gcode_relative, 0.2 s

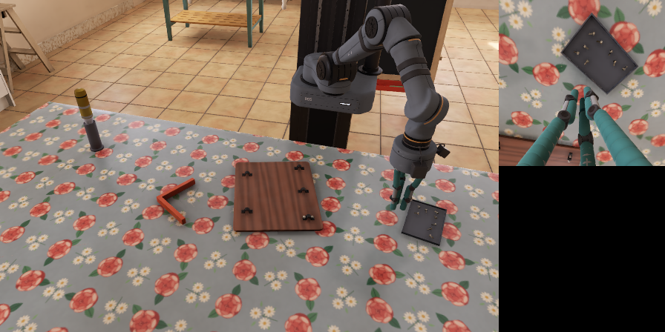R 539 303 48, 0 1 -100, 28 96 1, 15. Base. Camera 1396 161 766, -76 -25 -60, -31 95 -1

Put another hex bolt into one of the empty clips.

G91 G1 X-13.3 Y34.2 Z-2.0 A-0.7 B-0.3 C3.8 S14.8
